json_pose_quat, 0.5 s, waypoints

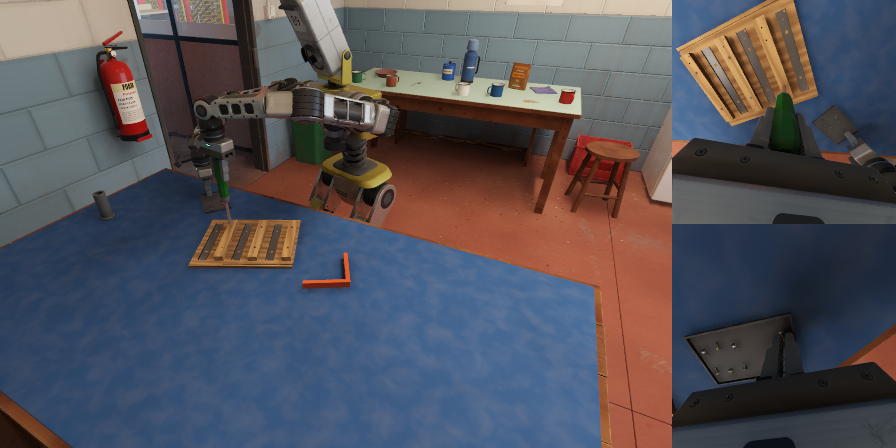R 405 -338 17, 1 1 -100, -34 -94 -1, 5. L 481 -50 216, 0 0 -100, 17 -99 0, 28. Base. Camera 977 959 734, -59 -60 -55, -71 70 -1
{"right": {"position": [0.405, -0.338, 0.017], "rotation": [0.004, -0.985, 0.174, -0.003], "gripper": 0.005}, "left": {"position": [0.481, -0.050, 0.216], "rotation": [0.002, -0.996, -0.085, -0.002], "gripper": 0.028}, "base": [0.000, 0.000, 0.000]}

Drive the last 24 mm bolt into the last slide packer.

{"right": {"position": [0.410, -0.339, 0.014], "gripper": 0.007}, "left": {"gripper": 0.000}}
